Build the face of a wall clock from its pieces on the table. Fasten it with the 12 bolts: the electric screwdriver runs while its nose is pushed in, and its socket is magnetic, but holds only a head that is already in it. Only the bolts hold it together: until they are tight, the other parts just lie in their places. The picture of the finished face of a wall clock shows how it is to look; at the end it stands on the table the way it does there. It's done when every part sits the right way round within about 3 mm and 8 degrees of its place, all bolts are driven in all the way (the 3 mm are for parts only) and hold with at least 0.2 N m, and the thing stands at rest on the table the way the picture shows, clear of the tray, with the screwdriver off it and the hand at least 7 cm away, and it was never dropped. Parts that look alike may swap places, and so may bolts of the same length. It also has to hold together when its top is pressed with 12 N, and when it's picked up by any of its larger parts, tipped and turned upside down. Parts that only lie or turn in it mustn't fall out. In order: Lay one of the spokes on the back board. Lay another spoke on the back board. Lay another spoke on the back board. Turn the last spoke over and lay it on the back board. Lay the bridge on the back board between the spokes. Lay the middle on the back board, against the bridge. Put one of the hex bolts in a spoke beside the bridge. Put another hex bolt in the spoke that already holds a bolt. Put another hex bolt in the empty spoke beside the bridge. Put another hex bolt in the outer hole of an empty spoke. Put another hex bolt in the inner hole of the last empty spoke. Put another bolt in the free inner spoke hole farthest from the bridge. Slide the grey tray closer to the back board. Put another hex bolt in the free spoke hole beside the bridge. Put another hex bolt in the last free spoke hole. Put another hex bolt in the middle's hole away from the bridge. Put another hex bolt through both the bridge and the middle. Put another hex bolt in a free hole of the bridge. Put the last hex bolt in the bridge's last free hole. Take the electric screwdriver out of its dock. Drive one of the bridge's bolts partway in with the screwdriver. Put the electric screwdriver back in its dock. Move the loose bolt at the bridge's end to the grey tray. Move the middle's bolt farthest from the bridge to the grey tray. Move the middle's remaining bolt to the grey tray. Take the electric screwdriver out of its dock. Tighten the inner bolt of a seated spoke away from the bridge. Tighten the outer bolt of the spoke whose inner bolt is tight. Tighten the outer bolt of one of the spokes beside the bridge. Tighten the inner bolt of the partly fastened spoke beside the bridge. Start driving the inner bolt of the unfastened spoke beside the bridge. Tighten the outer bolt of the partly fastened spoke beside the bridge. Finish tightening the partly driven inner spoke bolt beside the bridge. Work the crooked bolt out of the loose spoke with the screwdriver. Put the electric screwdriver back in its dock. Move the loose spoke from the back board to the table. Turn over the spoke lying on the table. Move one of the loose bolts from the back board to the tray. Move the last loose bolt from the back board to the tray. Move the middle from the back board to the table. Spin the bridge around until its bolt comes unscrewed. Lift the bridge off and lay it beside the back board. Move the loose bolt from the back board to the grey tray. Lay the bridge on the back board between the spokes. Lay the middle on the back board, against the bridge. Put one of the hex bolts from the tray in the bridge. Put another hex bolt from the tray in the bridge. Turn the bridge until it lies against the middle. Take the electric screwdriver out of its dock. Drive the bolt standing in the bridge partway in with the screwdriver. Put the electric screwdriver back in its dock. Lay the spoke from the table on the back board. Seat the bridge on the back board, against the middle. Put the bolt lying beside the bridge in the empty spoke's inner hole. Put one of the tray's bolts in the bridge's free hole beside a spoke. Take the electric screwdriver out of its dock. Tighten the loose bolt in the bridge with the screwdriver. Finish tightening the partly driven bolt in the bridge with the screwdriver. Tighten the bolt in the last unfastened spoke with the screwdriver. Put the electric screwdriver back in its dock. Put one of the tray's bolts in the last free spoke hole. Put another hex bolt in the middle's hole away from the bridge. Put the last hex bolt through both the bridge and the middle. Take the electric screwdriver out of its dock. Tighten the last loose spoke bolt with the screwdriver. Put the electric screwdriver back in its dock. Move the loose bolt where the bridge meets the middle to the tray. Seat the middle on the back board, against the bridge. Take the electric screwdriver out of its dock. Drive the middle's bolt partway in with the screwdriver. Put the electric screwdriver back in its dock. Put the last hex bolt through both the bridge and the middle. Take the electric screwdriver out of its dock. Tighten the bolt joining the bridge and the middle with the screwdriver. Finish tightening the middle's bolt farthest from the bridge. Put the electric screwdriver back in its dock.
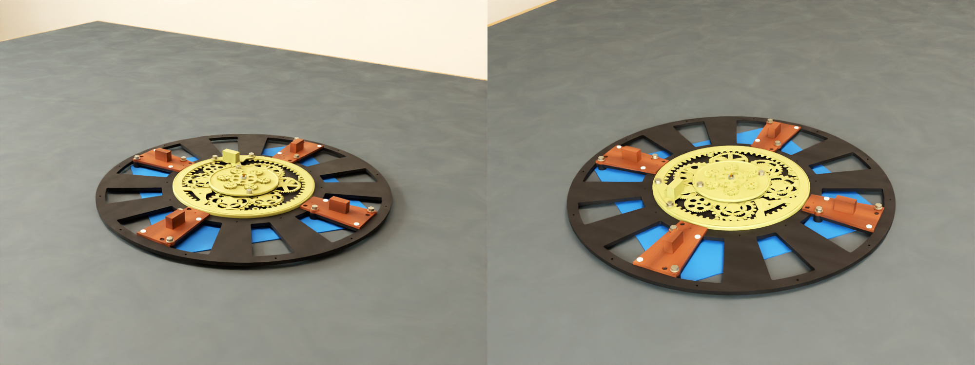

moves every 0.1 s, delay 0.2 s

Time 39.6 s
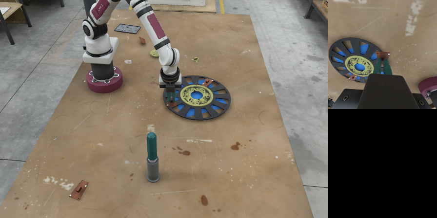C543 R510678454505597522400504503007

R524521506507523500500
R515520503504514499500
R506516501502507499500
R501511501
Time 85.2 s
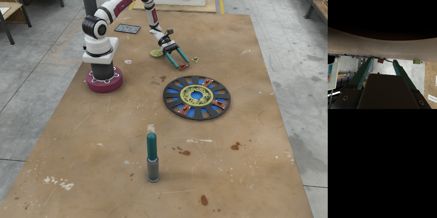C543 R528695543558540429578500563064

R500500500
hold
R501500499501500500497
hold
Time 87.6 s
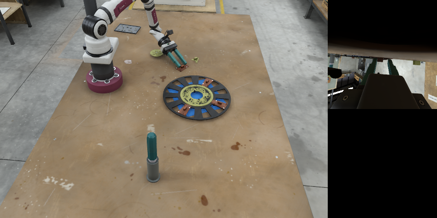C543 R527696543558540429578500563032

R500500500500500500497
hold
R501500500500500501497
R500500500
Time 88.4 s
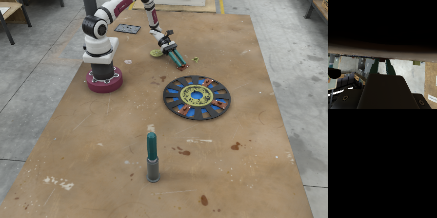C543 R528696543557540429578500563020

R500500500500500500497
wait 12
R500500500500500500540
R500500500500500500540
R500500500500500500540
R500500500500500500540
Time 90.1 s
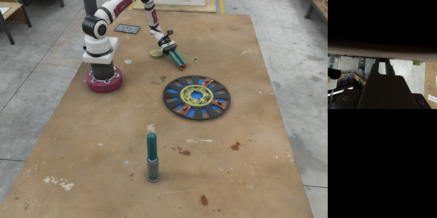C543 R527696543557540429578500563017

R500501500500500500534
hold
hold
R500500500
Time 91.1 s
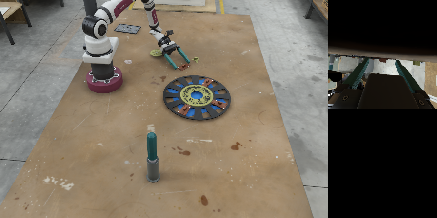C543 R527696543558540429578500563078

R494481499504505501497
R491483492509512502500
R488490484514520503500
R486496482517525504497
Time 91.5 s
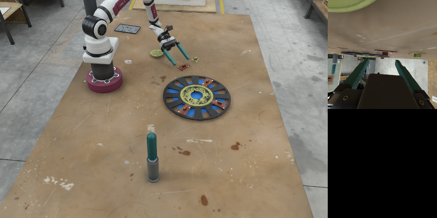C543 R526689543554544428581498559078

R486498485520528503500
R487499491521529502497
R489500496522528501500
R493500502522528499497
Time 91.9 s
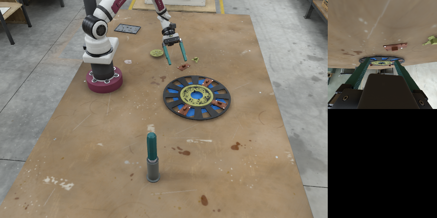C543 R521687537529562427595492531073

R497499506522528498500
R502499510522527497497
R507499512522527495500
R513499513522527493497
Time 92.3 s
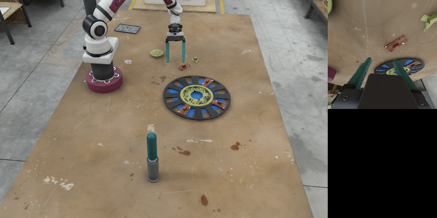C543 R518687537501585448598488482064

R518499514522527492500
R523498513521526492497
R526498510519525492500
R524497507515520492497
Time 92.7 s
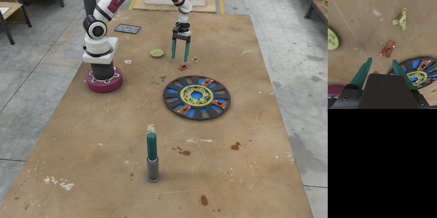C543 R523686542495597475585491447061

R518498505511514494500
R510499503506508497497
hold
R501500500501500499497
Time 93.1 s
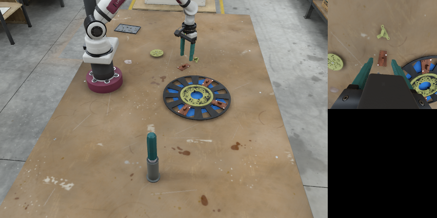C543 R533685545501600499564499423052

hold
R500500500500500500497
hold
R499501500500500500497
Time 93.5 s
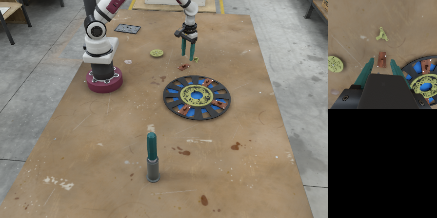C543 R533685545502600500563499422046

hold
R500500500500500500497
hold
R500500500500500500497
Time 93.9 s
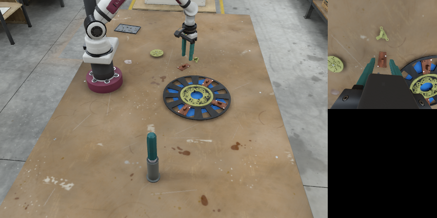C543 R533685545501600500563499422040

hold
R500500500500500500497
hold
R500500500500500500497
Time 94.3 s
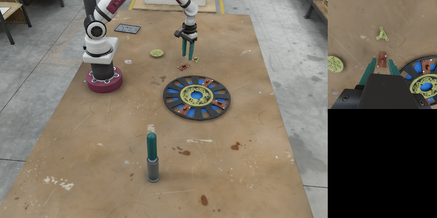C543 R533685545501600500563499422037

hold
R500500500500500500497
hold
R500500500500500500497
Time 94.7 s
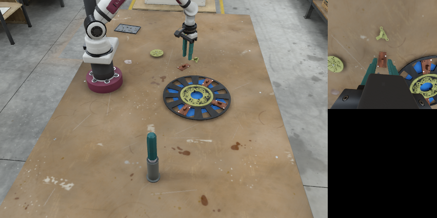C543 R533685545501600500563499422028

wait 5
R500500500500500500503
hold
hold
hold
R500500500500500500503
R500500500500500500497
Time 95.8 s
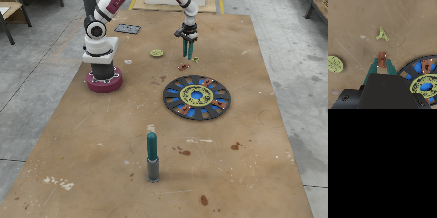C543 R533685545501600500563499422025

hold
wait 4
R500500500500500500503
hold
hold
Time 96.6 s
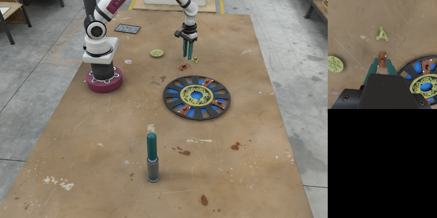C543 R533685545501600500563499422025

R500500500500500500497
hold
R499501499500499500495
R497505497
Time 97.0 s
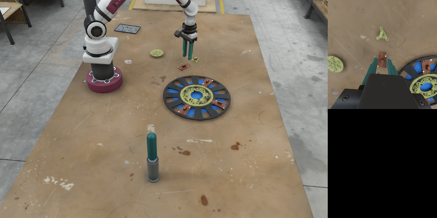C543 R533685545501600500563499422028

R495510495500499500500
R492516493500499500500
R491519492500498500500
R493517494
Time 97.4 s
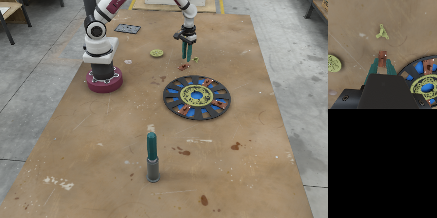C543 R532688544501600500564499423023

R497514497
R499510499
R500506500499500500477
hold
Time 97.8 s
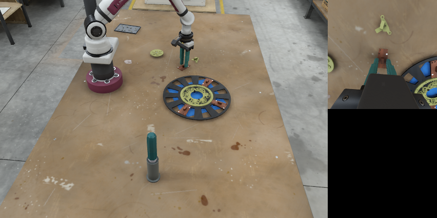C543 R529695541501600501565499424023

R500501500500500500500
hold
hold
hold
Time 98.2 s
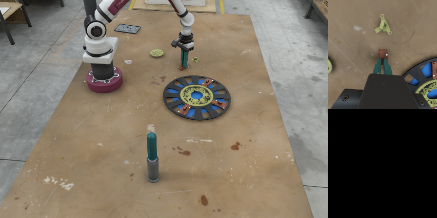C543 R529696541501600500565499424007

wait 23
R500498500
R499492499
R499484497500502500500
R498477492500507500500
R496477483500514500500
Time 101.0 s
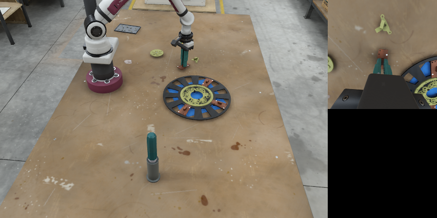C543 R529694541502600500565499424007

R492485471500524501500
R489493461500532501500
R487498456499536501500
R486499454499537501500
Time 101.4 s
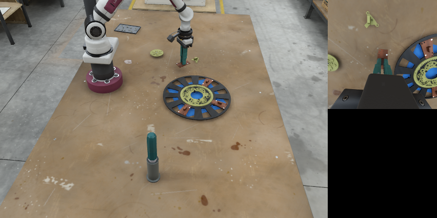C543 R527686532502600501543500410007

R486500454499538501500
R486501454499538501500
R486502456498537501500
R487504460498533501500
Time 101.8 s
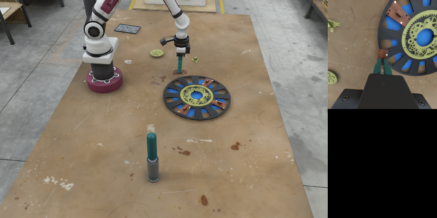C543 R521686513501600500490500400007

R490509469499524501500
R494513480499515500500
R498513490
R500510497499502500500
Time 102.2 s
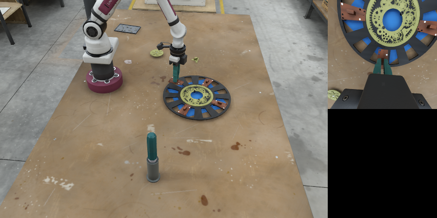C543 R516688498500600500451500413007

hold
hold
hold
hold
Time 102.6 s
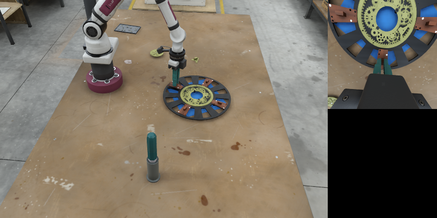C543 R516692497500600498448499415007

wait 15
R500502499
R500504499499501500500
R500504499
hold
hold
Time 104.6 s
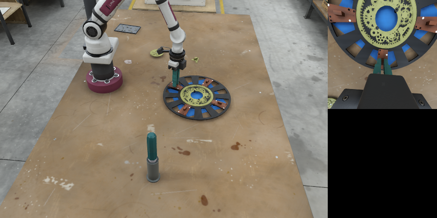C543 R516693496500600498448498415007

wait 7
R500502500
R500504500
hold
R500502500
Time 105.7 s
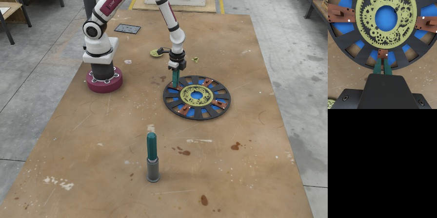C543 R516694496500600498447498415007

hold
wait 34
R500501500500500500514
R500501500500500500510
hold
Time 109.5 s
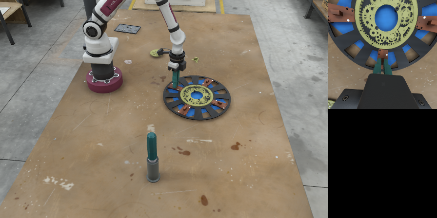C543 R516694496500600498447498415007

hold
hold
hold
R500498500
